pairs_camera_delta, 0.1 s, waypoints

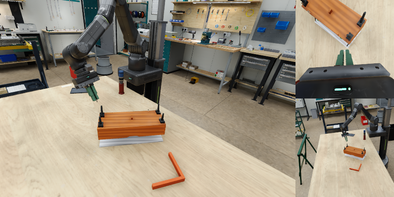R -262 -3 744, 34 89 29, -59 44 -67, 6. Base. Camera 552, 7 -88 -48

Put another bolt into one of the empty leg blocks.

position x=+9 y=+9 z=-18 rotation rx=-3.1 ry=-4.5 rz=-0.4 grip=-6 | base forward=+0 left=-1 turn_left=+0.0
